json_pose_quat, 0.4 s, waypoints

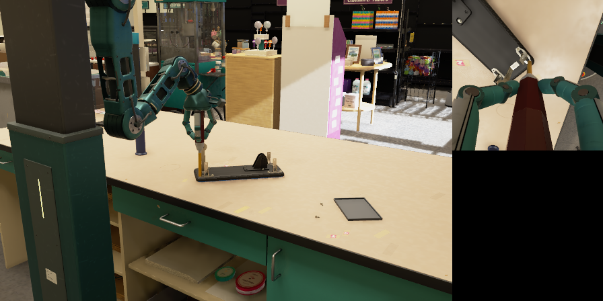R 393 -15 158, 1 -1 -100, -92 40 -1, 24, tips 0 -20 151, 20 12 151, -15 9 151. Base. Camera -717 -969 543, 76 58 -28, 60 -80 -1
{"arm": {"position": [0.393, -0.015, 0.158], "rotation": [0.002, -0.549, 0.836, -0.006], "gripper": 0.024, "thumb": [0.000, -0.020, 0.151], "index": [0.020, 0.012, 0.151], "middle": [-0.015, 0.009, 0.151]}, "base": [0.000, 0.000, 0.000]}

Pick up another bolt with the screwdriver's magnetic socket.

{"arm": {"position": [0.393, -0.015, 0.178], "rotation": [0.004, -0.545, 0.838, 0.001], "gripper": 0.009, "thumb": [0.002, -0.004, 0.143], "index": [-0.018, 0.002, 0.128], "middle": [0.012, 0.003, 0.136]}}
